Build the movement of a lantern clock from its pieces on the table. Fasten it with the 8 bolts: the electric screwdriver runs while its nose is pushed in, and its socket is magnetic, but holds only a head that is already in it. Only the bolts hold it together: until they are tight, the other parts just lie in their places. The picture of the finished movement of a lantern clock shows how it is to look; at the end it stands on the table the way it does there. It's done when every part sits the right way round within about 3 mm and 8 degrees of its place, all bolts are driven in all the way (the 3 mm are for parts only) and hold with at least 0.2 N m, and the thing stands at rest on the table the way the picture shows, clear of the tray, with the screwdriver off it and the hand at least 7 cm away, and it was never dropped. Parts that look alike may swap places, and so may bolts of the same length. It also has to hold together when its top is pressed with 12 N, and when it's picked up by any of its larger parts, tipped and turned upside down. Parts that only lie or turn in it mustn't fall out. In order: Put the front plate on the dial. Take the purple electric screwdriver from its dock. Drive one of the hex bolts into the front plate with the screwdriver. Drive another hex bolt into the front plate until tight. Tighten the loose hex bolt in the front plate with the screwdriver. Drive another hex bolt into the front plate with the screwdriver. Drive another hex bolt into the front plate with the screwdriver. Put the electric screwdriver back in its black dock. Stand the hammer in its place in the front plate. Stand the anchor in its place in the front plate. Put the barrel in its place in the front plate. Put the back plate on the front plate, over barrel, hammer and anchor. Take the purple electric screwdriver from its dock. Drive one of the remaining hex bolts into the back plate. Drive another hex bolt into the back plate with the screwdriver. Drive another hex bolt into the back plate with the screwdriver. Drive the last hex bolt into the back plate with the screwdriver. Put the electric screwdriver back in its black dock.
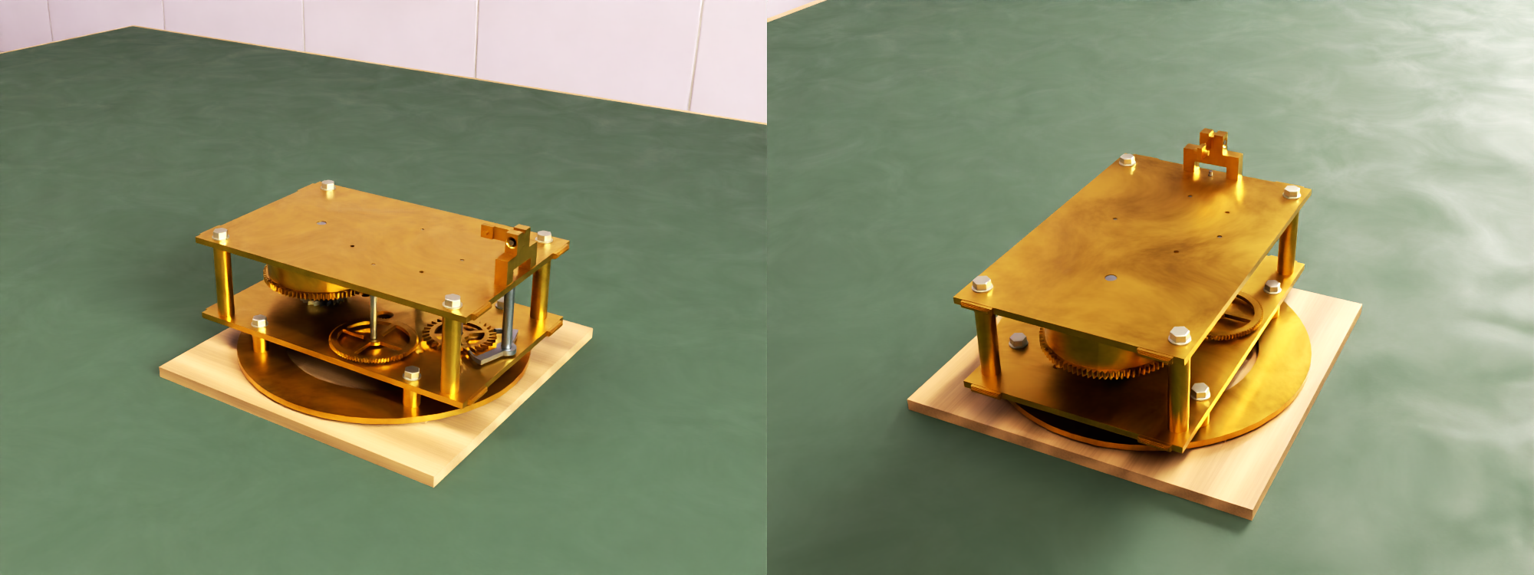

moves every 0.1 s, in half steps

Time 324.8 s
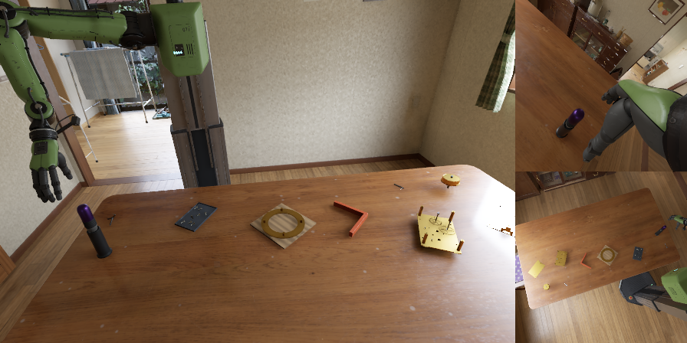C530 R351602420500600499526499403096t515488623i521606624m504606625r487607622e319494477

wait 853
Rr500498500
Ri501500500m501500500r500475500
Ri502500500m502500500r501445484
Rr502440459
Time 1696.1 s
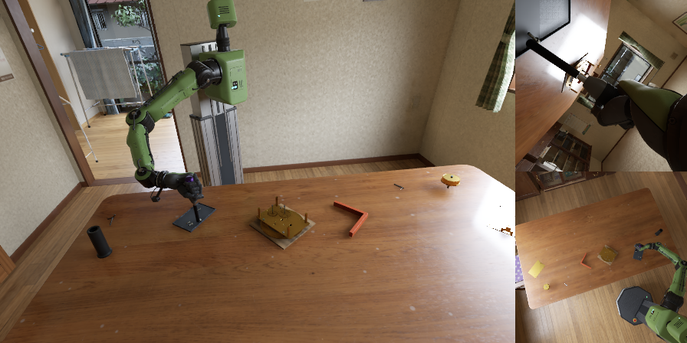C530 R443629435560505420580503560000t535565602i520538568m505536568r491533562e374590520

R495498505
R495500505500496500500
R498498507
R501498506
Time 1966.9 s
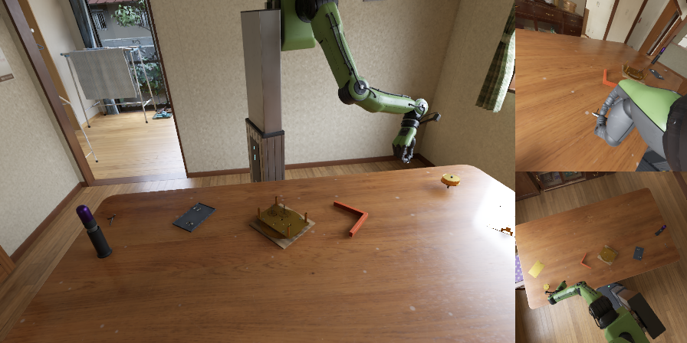C530 R645639490511597480420497441000t518539606i519555607m507545563r490543556e590569512

hold
hold
hold
hold
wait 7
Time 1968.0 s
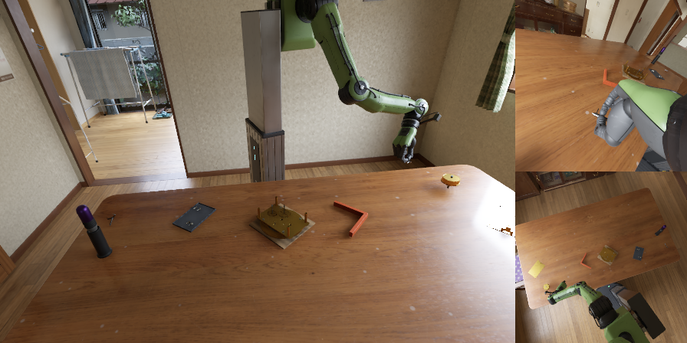C530 R645639490511597480420497441000t518539606i519555607m507545563r490543556e590570512

Rt499504498
hold
hold
Rt500504498
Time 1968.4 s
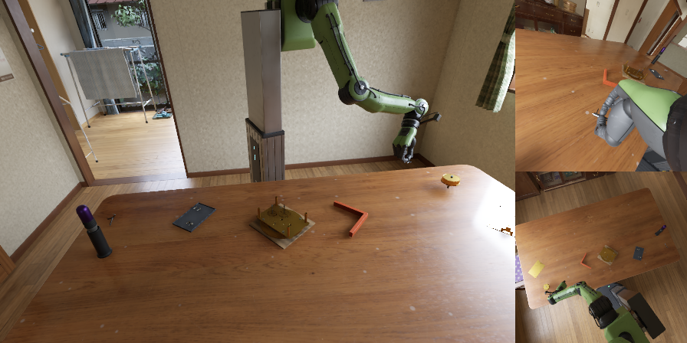C530 R645639490511597480420497441000t518539606i519555607m507545563r490543556e590570512

hold
hold
hold
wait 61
Ri502494495
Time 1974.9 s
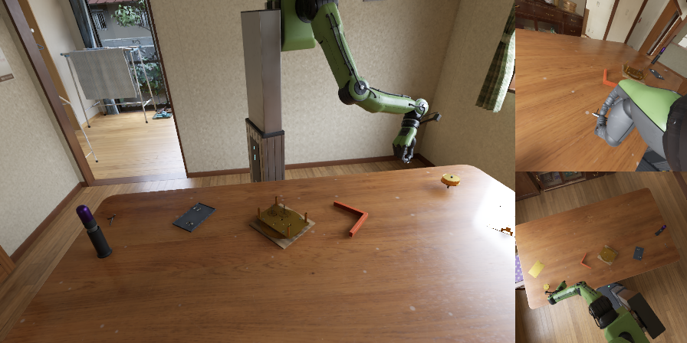C530 R645639490511597480420497441000t518539606i519555607m507545563r490543556e590570512

hold
hold
hold
Ri500494496
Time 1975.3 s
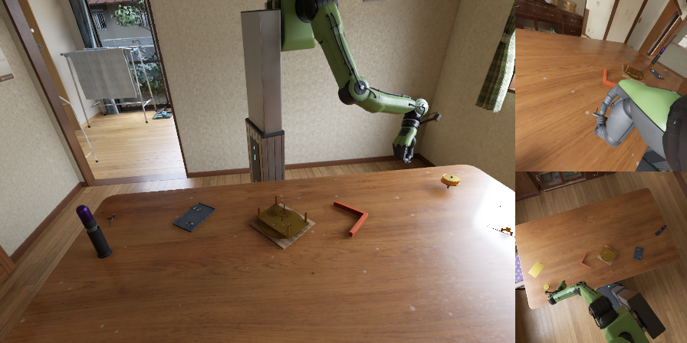C530 R645639490511597480420497441000t518539606i520555607m507545563r490543556e590570512

hold
hold
hold
hold
hold
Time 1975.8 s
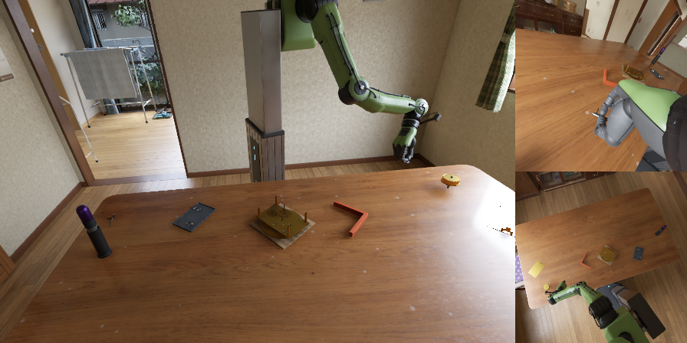C530 R645639490511597480420497441000t518539606i519555607m507545563r490543556e590570512

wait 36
B498500499
R498500499 B491500496
R495500495 B482500492
R489500488498502500500 B471500488
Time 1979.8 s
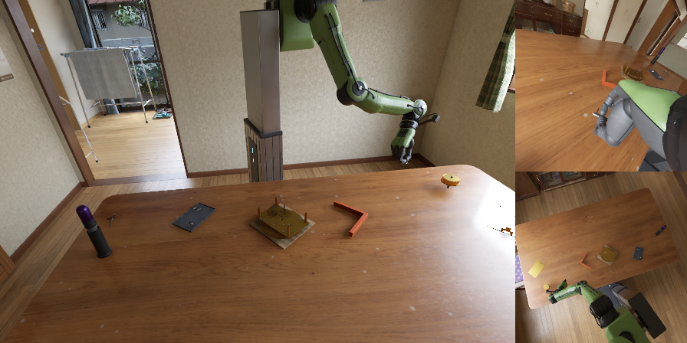C530 R641639488511597480419497441000t518539606i519555607m507545563r490543556e585570510

R486500485 B462501484
R486500487498502500500 B453501481
R489502488498504500500 B446501479
R494502491 B440501477
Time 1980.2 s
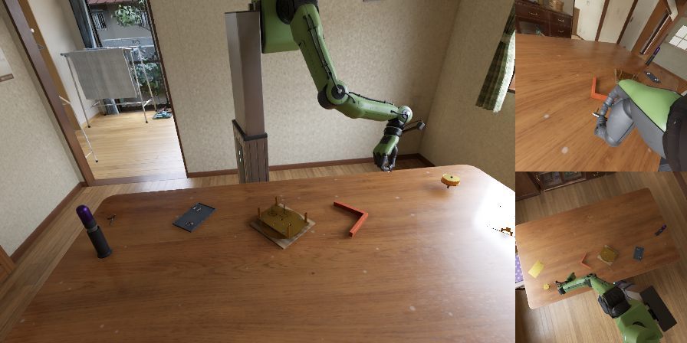C530 R616640474508597477415495447000t518539606i519555607m507545563r490543556e564569500

R494500491498502499500 B435502473
R490500492 B432502471
R490500492498502500500 B429502471
B429502472
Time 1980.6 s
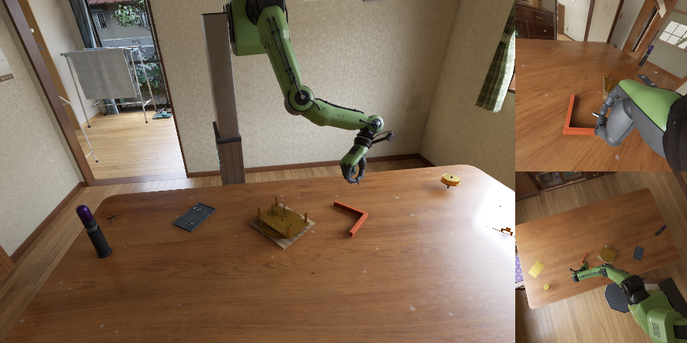C530 R579640456506597475410494456000t518539606i519555607m507545563r490543556e530569489

B429502471
B431502472
R503500503 B435502474
R503500505 B440501476
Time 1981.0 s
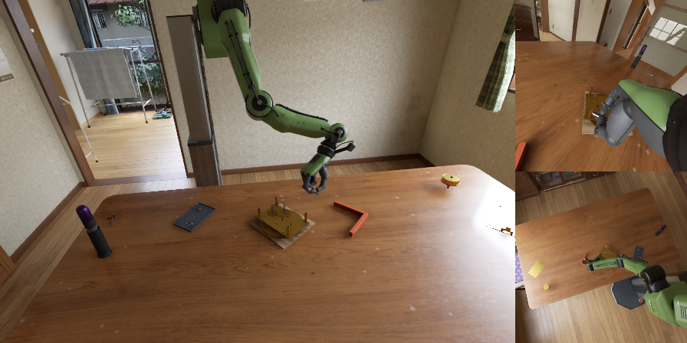C530 R541640444504597475407494464000t518539606i519555607m507545563r490543556e495569480

R506498507502498500500 B447501479
R510498508 B454501481
R510498508502498500500 B462501484
R511498510502498500500 B471501489
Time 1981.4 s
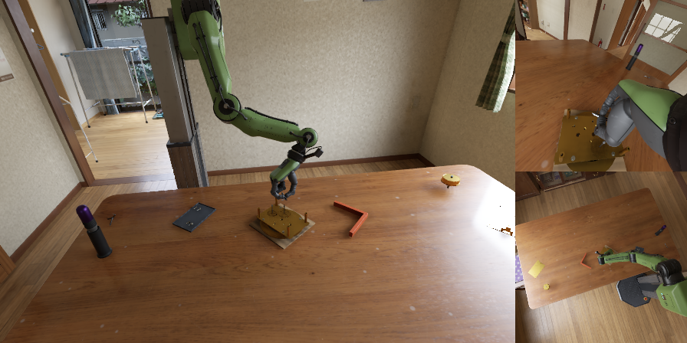C530 R515639439503597476405495468000t518539606i519555607m507545563r490543556e471569477

R513498509502498500500 B481500494
R517498510502496500500 B491500498
R517498510502496500500
R512500507502498500500
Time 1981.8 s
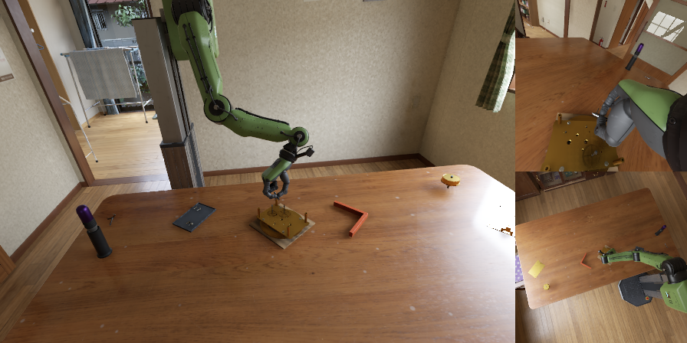C530 R512639440505597478406497467000t518539606i519555607m507545563r490543556e465569477

R505500503
hold
R496498501t501505498
hold
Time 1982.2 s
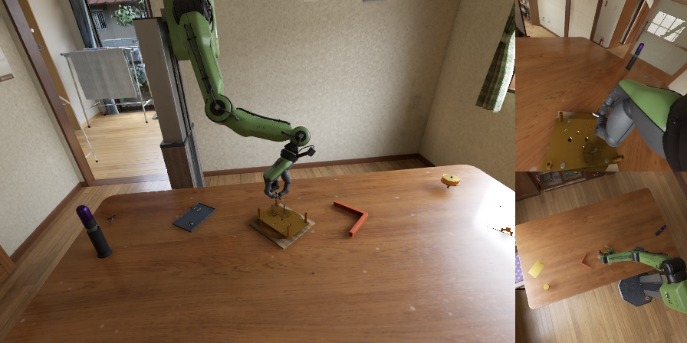C530 R512639440505597478406497467000t518539606i519555607m507545563r490543556e466570477

R502500501
Rt500505498
hold
hold
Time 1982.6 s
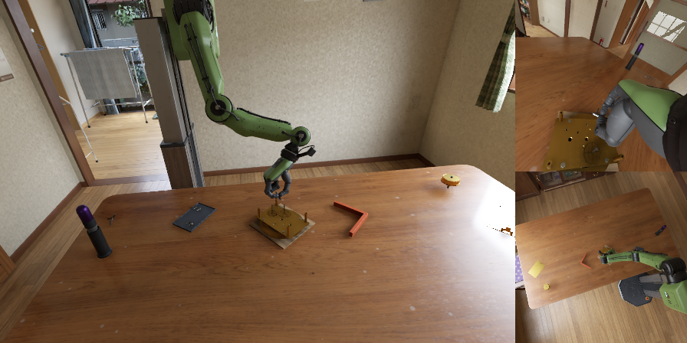C530 R512639440505597478406497467000t518539606i519555607m507545563r490543556e466570477

hold
hold
hold
hold
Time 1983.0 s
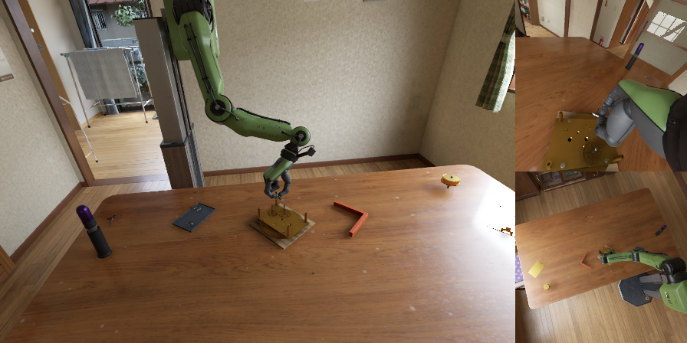C530 R512639440505597478406497467000t518539606i519555607m507545563r490543556e466570477

hold
hold
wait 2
Ri501494497
hold
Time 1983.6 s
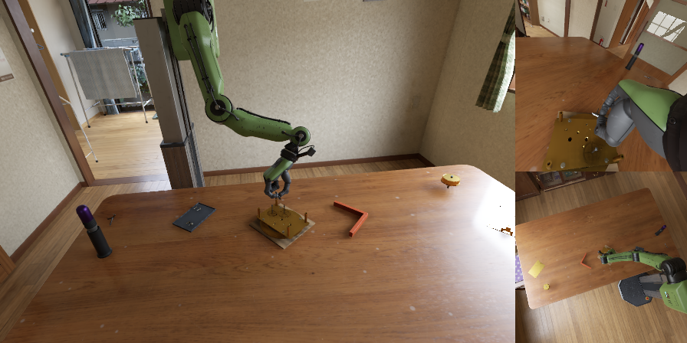C530 R512639440505597478406497467000t518539606i519555607m507545563r490543556e466570477

hold
hold
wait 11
Ri501494496
hold
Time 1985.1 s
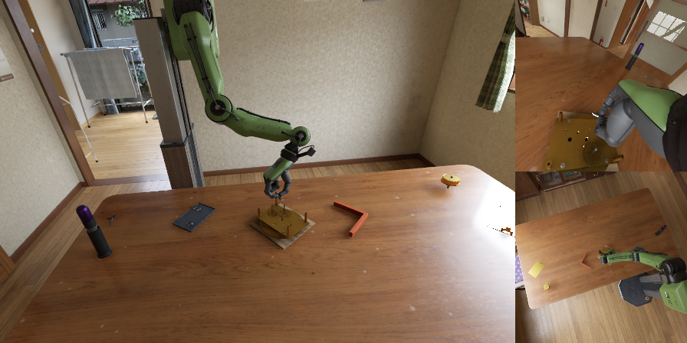C530 R512639440505597478406497467000t518539606i519555608m507545563r490543556e466570477

hold
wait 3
R500502498500498500500
R499504496502494500500
R497506495501488498500
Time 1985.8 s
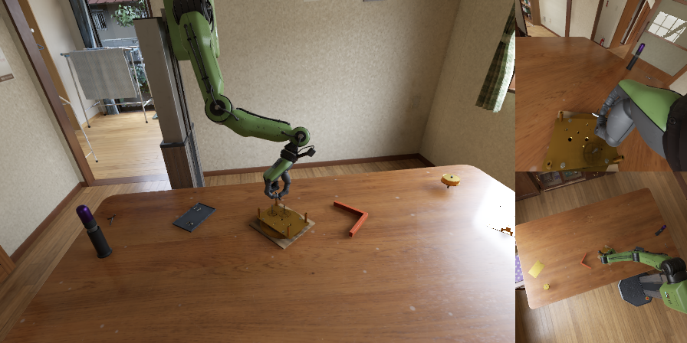C530 R512639440505598479406497465000t518539606i519555608m507545563r490543556e465570477

R497508495503482495500
R496510493505474495500
R498512490505468495500
R498512490505464495500
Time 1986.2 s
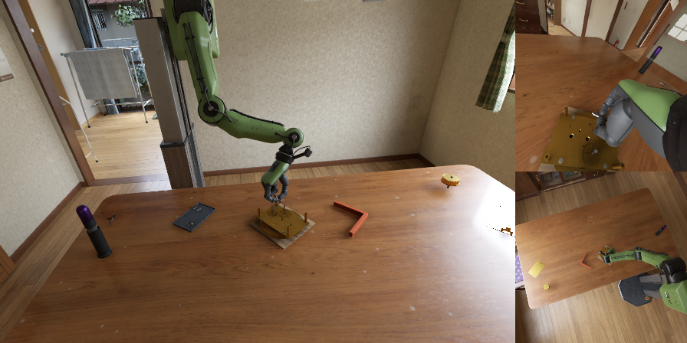C530 R512641438512598483414501449000t518539606i519555608m507545563r490543556e459570475

R496512493505464495500
R496510493505464495500
R496508493503462495500
R497508495503462495500
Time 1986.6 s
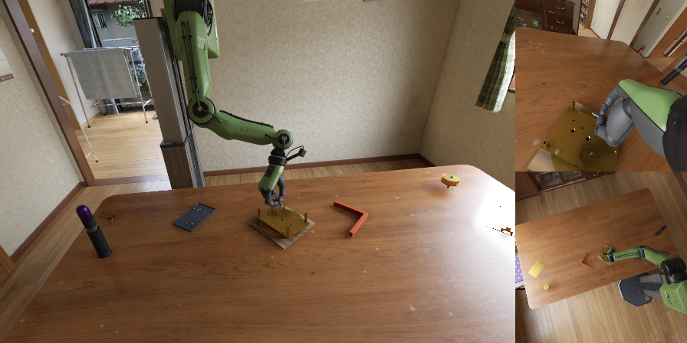C530 R511643437519598490431506428000t518539606i519555608m507545563r490543556e450569472

R497508495503462495500
R497508495501462498500
R495506495501462498500
R495504497501464496500
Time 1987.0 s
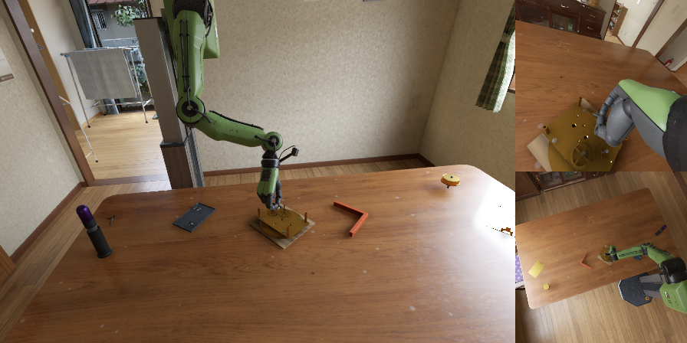C530 R510645437523597497453509412000t518539606i519555608m507545563r490543556e442567469

R493504498499464496500
R493504498500462498500
R493504498500462498500
R495502497500462498500
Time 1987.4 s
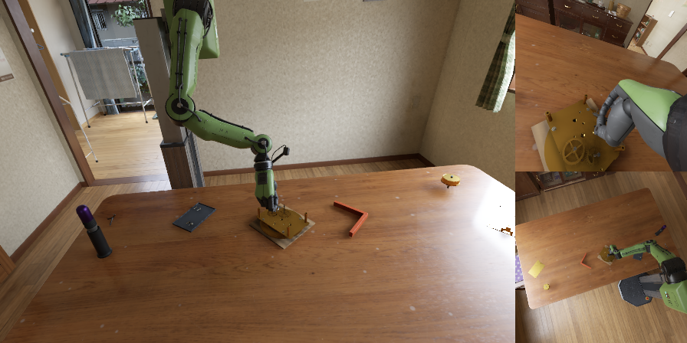C530 R509646436524597504479509403000t518539606i519555608m507545563r490543556e435564466

R494500500500462498500
R494500500498462499500
R493500498498464499500
R494500500497464497500
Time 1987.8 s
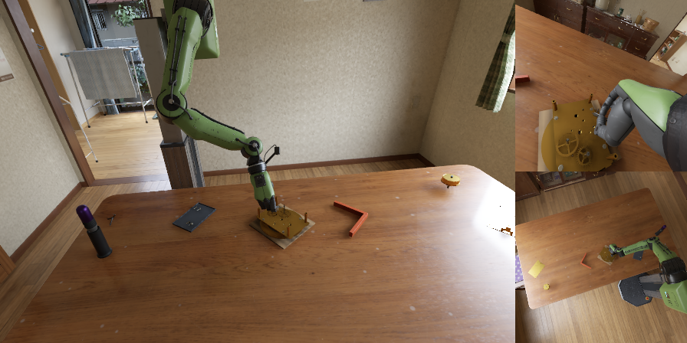C530 R507646436524597509506508400000t518539606i519555608m507545563r490543556e430560462

R492498500497462497500
R492496502497462497500
R492496502497462497500
R492496502495462497500
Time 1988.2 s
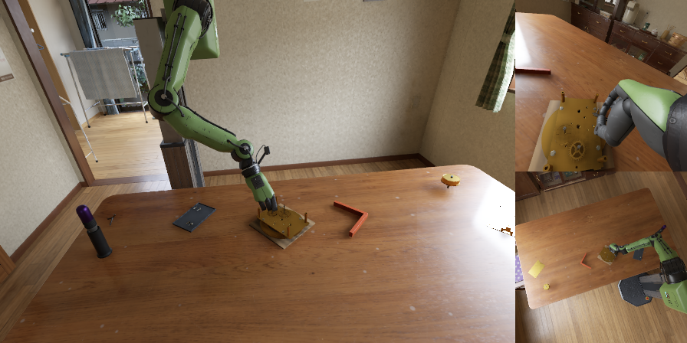C530 R505645437523596513533505406000t518539606i519555608m507545563r490543556e425555458

R492498502495464497500
R492496502495466497500
R490496502495468497500
R492496502497474497500
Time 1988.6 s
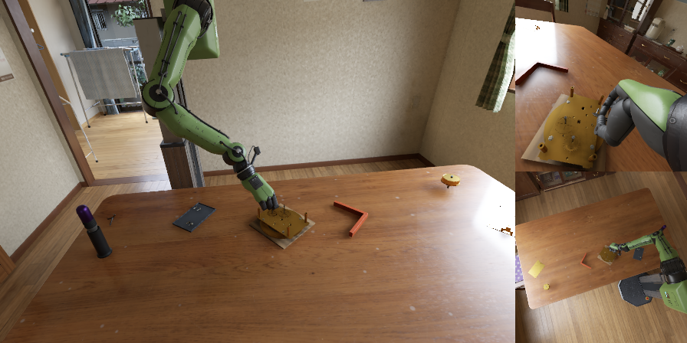C530 R503645437520597516556502417000t518539606i519555608m507545563r490543556e423551455

R492496502498480499500
R496496501498486499500
R499498502500492498500
R498500500500496500500
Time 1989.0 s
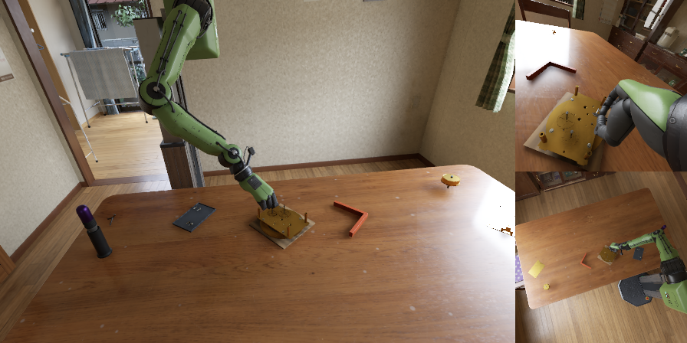C530 R502644437520597517565500424000t518539606i519555608m507545563r490543556e422550454

hold
hold
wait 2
R500498502
hold
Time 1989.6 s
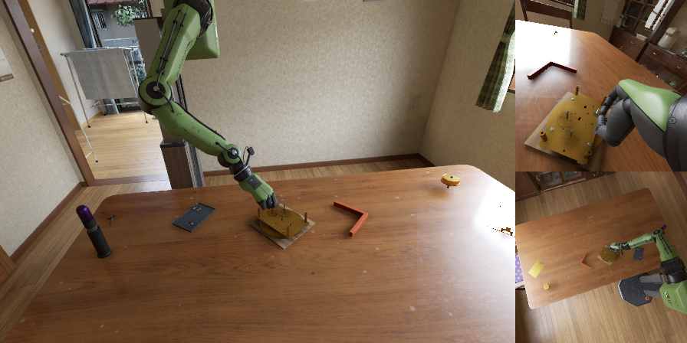C530 R502644437520597517565500424000t518539606i519555608m507545563r490543556e422549454

hold
R500502500
R500512500e500512500
R500528500e500530500
R500542500e500542498
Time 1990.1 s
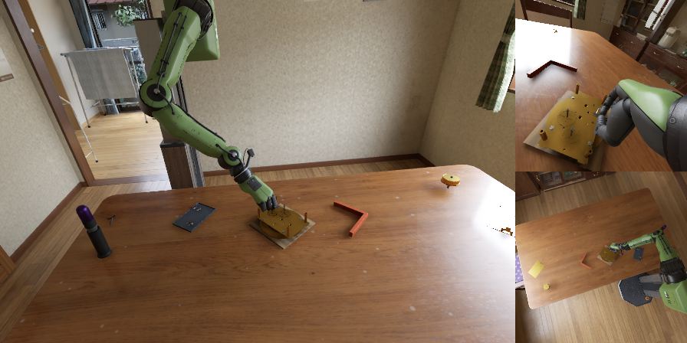C530 R502647437520597517565500424000t518539606i519555608m507545563r490543556e422552454

R502544500e500546498
R502538500e500538498
R500522500
hold
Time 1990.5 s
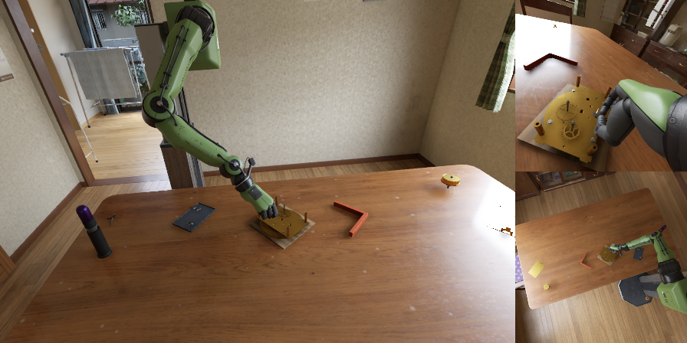C530 R502655437520597517565500424000t518539606i519555608m507545563r490543556e422560454

hold
hold
hold
hold
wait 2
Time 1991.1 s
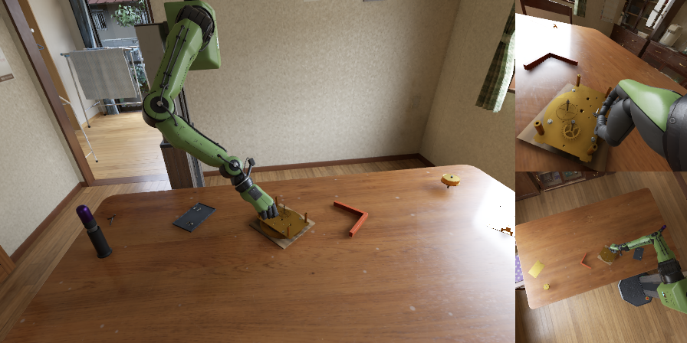C530 R502655437520597517565500424000t518539606i519555608m507545563r490543556e422560454

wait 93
R500502500
R500506500501498498500
R500512500503496495500
R498520499502494493500
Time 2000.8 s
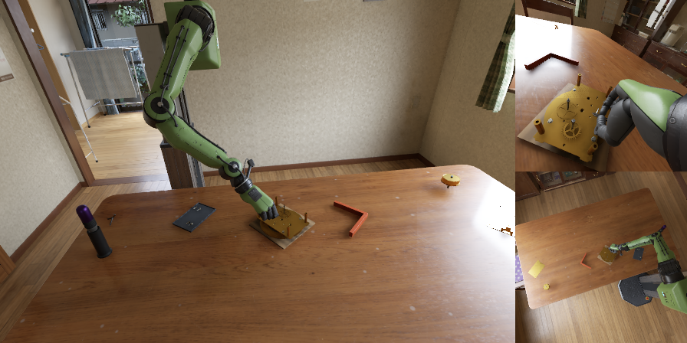C530 R502656437521596518566499425000t518539606i519555608m507545563r490543556e422561455

R498524499502494493500
R500524500502496493500
R500520500501498496500
R500516500
